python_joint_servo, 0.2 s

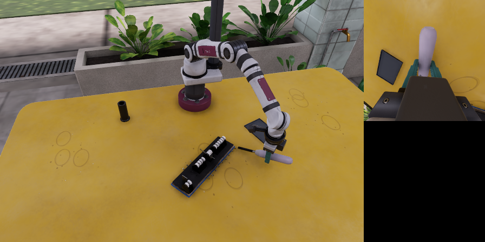R joints -18 60 63 -8 76 -55, 460 199 53, -17 16 -97, 69 -69 -23, 30. Camera 1053 -237 860, -73 11 -68, 18 98 -2
arm.servo_j([-0.310, 1.042, 1.100, -0.147, 1.321, -0.963])
arm.gripper.move(0.030)

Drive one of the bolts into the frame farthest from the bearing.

arm.servo_j([-0.304, 1.047, 1.103, -0.145, 1.314, -0.968])
arm.gripper.move(0.000)
